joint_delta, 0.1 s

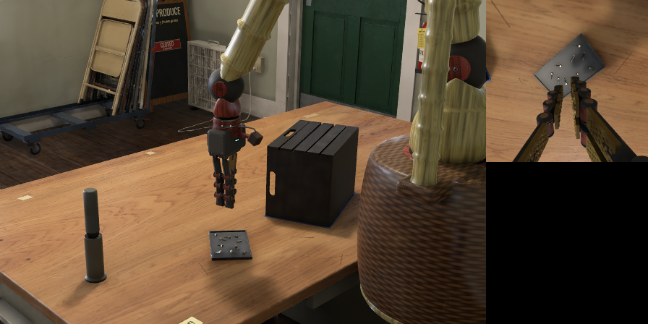R joints -25 13 56 84 -2 27 13, 483 209 126, 0 -2 -100, -24 97 -2, 12. Torso joints 325. Base. Camera -644 1264 778, 67 -66 -34, -70 -72 1

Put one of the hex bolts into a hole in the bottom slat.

R484551513468522465582500
